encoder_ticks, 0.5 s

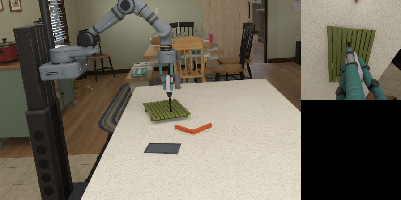R joints -1 8 48 89 -13 50 7, 633 -50 177, 0 0 -100, -45 -89 0, 33. Torso joints 834. Base. Camera 703 -1901 631, -9 96 -27, 99 7 -8
2040,2137,2591,3066,1900,2616,2124,33,834,0,0,2048

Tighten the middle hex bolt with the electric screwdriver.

2039,2138,2602,3064,1903,2607,2128,0,834,0,0,2048
